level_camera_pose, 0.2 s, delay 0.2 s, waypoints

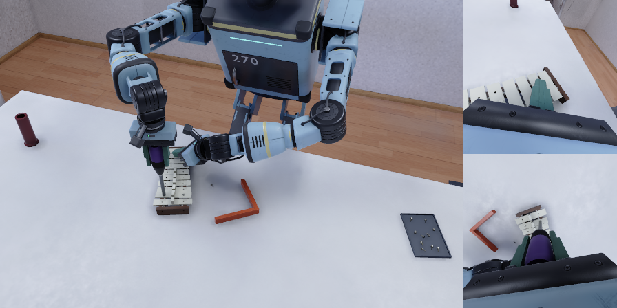R -199 792 859, 0 100 -1, -100 0 7, 38. L -175 920 1037, -71 53 47, 55 0 83, 0. Base. Camera 965, 0 67 75, 100 0 0
R450698465500600499400500507038 L456730509429553547555500583000 B500500500

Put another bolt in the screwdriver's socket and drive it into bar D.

R450700465499600501400499507001 L457732509430554547555500583000 B500501500
